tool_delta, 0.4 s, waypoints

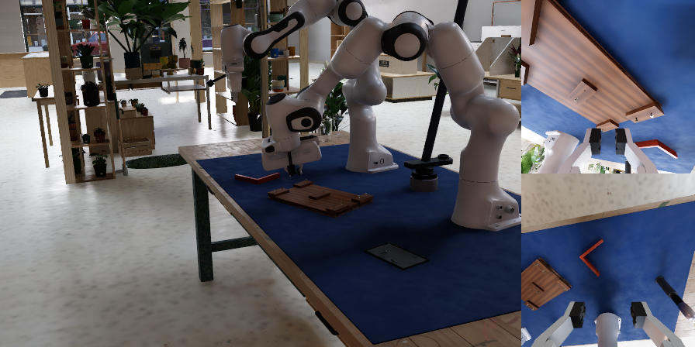R -116 280 2209, 0 100 0, -15 0 99, 50. L 102 490 1822, 22 94 27, -98 20 8, 15. Camera 610, -1 26 97, 100 3 0

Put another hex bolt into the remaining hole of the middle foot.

R500500500500500500500 L580481465509539483512
